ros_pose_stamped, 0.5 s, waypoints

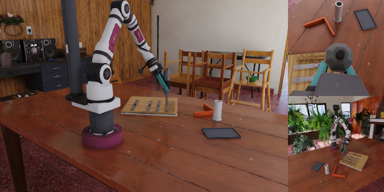R 423 -49 151, 19 -50 -84, -94 -35 0, 34. Camera -596 -710 457, 75 60 -28, 63 -78 -1
pose: {position: {x: 0.4235, y: -0.0494, z: 0.1510}, orientation: {x: 0.787, y: -0.549, z: 0.231, w: 0.159}}
gripper: {position: 0.0340}

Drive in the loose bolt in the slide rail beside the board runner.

pose: {position: {x: 0.4230, y: -0.0498, z: 0.1465}, orientation: {x: 0.787, y: -0.549, z: 0.231, w: 0.159}}
gripper: {position: 0.0202}
